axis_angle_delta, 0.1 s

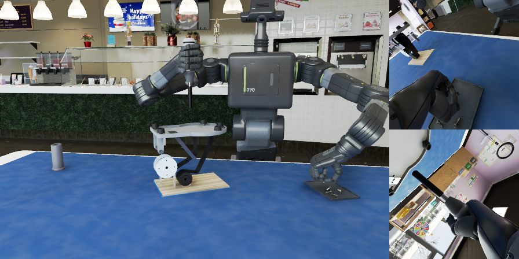R 576 -264 395, 87 -50 -6, 49 87 -11, 0, tips 36 65 102, 20 35 72, 5 34 72, -9 30 68, -21 28 67. L 497 195 14, -13 4 -99, 31 95 0, 0, tips 18 -38 106, 19 -51 108, 7 -44 67, -10 -41 60, -21 -41 54. Base. Camera 1491 -43 381, -97 -17 -20, -18 98 -1

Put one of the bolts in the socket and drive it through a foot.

right position: 0.0 0.0 0.0; rotation: 0.46 0.89 0.00 0.3; thumb: -0.3 1.0 -0.6; index: 0.1 0.9 -1.9; middle: -0.1 0.8 -1.7; ring: -0.1 1.2 -2.1; little: -0.2 1.1 -2.3
left position: 0.0 0.0 0.0; thumb: 0.1 -0.9 -0.4; index: 0.2 0.9 -0.6; middle: 0.0 -0.1 -0.2; ring: 0.0 -0.1 -0.1; little: 0.0 0.0 0.0
base: 0.0 0.0 0.0
